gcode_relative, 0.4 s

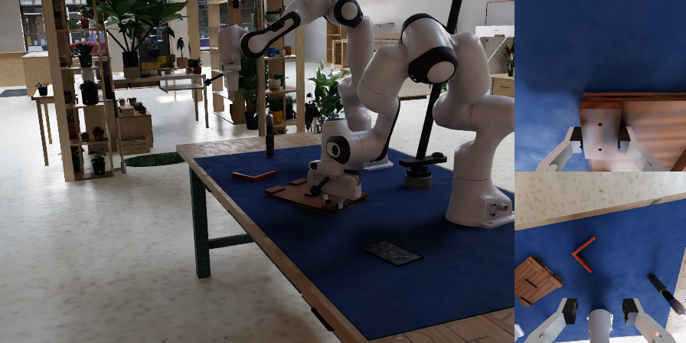R 591 -454 330, 0 0 -100, -17 -99 0, 50. L 416 125 29, 1 -2 -100, 43 -90 3, 36. Camera 1181 1678 610, -30 -92 -26, -95 32 -3

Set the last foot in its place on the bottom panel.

T2 G91 G1 X-0.1 Y-0.2 Z11.3 A0.1 B0.1 C1.7 S30.1
